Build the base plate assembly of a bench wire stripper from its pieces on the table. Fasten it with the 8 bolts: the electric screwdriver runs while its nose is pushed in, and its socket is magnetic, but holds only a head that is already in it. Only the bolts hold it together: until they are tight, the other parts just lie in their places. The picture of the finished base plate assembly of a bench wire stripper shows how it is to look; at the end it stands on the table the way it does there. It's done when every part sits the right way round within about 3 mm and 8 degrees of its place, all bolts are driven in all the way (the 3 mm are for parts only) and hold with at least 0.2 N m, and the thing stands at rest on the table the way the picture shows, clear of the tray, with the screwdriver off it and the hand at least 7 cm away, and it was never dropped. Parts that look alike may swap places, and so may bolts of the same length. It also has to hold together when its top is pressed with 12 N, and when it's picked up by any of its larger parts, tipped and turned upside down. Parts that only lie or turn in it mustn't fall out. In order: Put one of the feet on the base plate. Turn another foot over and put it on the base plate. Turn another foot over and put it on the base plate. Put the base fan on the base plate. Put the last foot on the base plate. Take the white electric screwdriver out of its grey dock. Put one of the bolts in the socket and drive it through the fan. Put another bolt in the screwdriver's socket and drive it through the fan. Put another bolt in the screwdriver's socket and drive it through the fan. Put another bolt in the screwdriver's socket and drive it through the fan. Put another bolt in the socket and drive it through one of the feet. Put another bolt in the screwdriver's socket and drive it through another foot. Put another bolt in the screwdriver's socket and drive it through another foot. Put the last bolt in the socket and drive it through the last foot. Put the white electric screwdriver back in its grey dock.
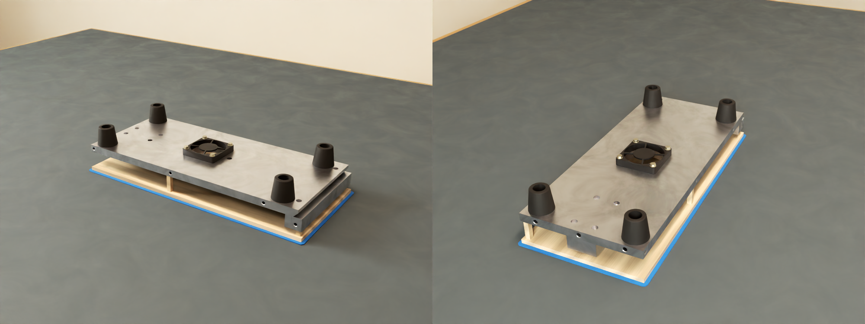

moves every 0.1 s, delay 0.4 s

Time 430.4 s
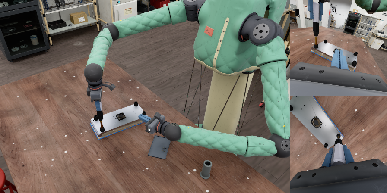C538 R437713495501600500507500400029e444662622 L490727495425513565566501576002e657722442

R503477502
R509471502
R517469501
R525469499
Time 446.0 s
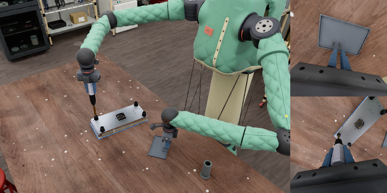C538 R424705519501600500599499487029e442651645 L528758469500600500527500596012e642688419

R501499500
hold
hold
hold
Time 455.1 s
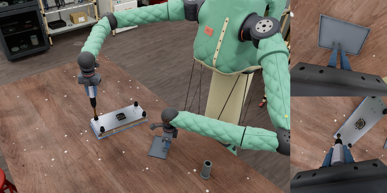C538 R424710518501600501599499487029e442653645 L527759469500600500527500596012e642688419

R501498500
R501498500
hold
hold
R501498500
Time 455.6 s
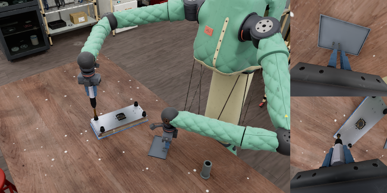C538 R424710518501600501599499487029e442653645 L527758469500600500527500596012e642688419

R501499500
R501500501
R501497501
hold
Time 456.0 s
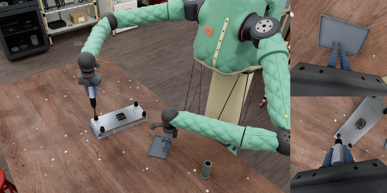C538 R424710518501600501599499487029e442653645 L527758469500600500527500596012e642688419

hold
hold
hold
hold
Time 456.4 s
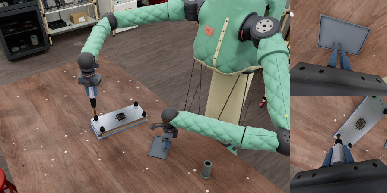C538 R424710518501600500599499487029e442653645 L528759469500600500527500596012e642688419

hold
R501498500
R500498500
R499498500
R500498499
R502498499
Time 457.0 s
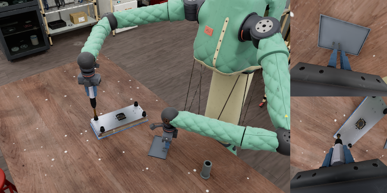C538 R424710518501600500599499487029e442653645 L528758469500600500527500596012e642688419

R504498501
R504499503
R502499503
R500499503
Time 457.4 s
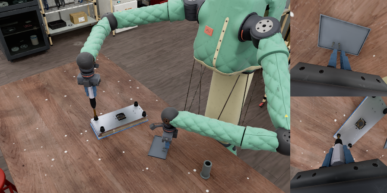C538 R424710518501600501599499487029e442653644 L528758469500600500527500596012e642688419

R499499502
R498499501
R499499499
R500499497
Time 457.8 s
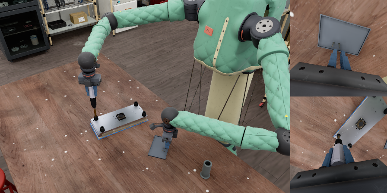C538 R424710518500600500599500487029e442653645 L528758469500600500527500596012e642688419

R502499497
R503499499
R503499501
R503499503
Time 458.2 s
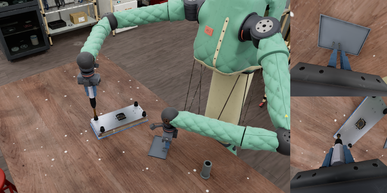C538 R424710518502600500599498487029e442653645 L528759469500600500527500596012e642688419

R501499504
R500499504
R500499502
R501499499
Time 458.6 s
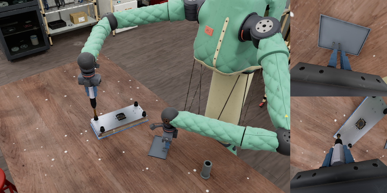C538 R424710518500600501599500487029e442653644 L527759469500600500527500596012e642688419

hold
hold
hold
hold
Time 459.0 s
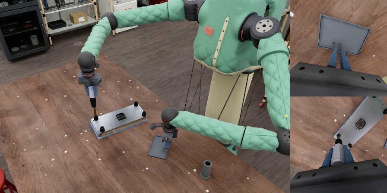C538 R424710519501600500599499487029e442653646 L528758469500600500527500596012e642688419

hold
R501500500
R501501500
hold
R501501501
R501501501
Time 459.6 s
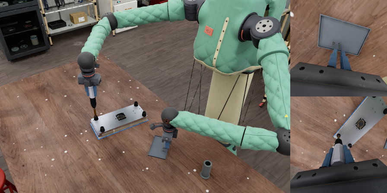C538 R424710518501600500599499487029e442653645 L528758469500600500527500596012e642688419

R501502501
hold
hold
hold
R501502501
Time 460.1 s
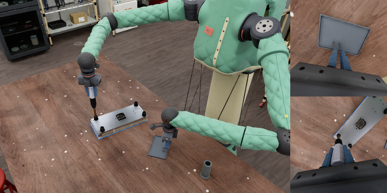C538 R424711518501600500599499487029e442653645 L528758469500600500527500596012e642688419

hold
hold
hold
R501502501
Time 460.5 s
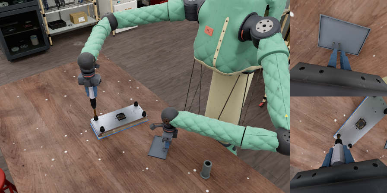C538 R424711518501600500599499487029e442653645 L528759469500600500527500596012e642688419

hold
hold
hold
hold
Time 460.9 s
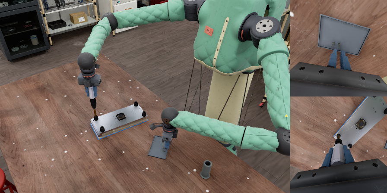C538 R424711518501600500599499487029e442654645 L528759469500600500527500596012e642688419

hold
Re503518492
hold
R501503501
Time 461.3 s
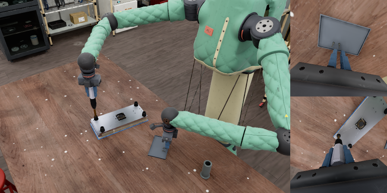C538 R424711518501600500599499487029e442654645 L528758469500600500527500596012e642688419

hold
hold
hold
hold
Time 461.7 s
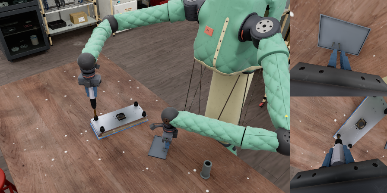C538 R424712518500600501599500487029e443657645 L528759469500600500527500596012e642688419

R501502501
hold
R501502501
hold
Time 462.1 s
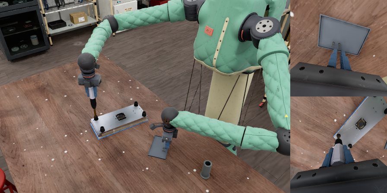C538 R424711518501600500599499487029e443657645 L528758469500600500527500596012e642688419

hold
hold
R501502501
hold
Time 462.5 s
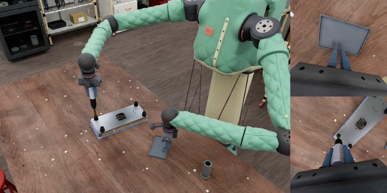C538 R424712518501600500599499487029e443657645 L528758469500600500527500596012e642688419

hold
hold
R501502501
hold
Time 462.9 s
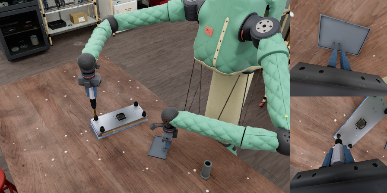C538 R424712518501600500599499487029e443657645 L528758469500600500527500596012e642688419

hold
L500500501
R501502501 L499501501
L497503501
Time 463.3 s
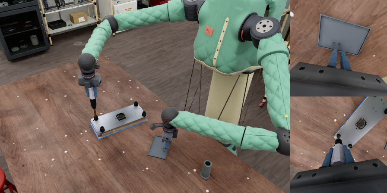C538 R424712518501600500599499487029e443658645 L528758469500600500527500596012e642688419

L496505501
R501502501 L497506501
L498506501
L499506501
